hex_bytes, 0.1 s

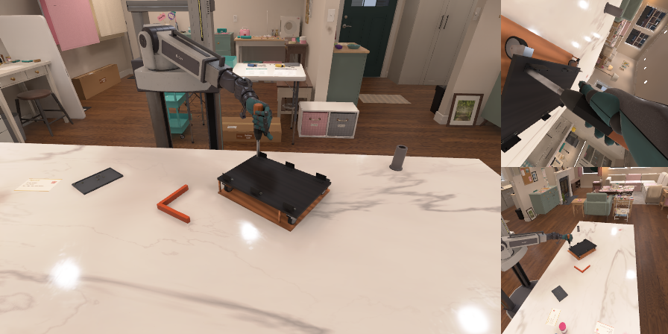R 13 377 859, -31 29 -91, 95 11 -29, 0, tips 65 96 78, 21 42 86, 5 34 79, -11 32 74, -28 39 72. Base. Camera 573, 0 52 86, 100 1 0

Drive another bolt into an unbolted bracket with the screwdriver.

7E78078007FD8137FDFFF800800800800800800800800800800800800800800800800800800
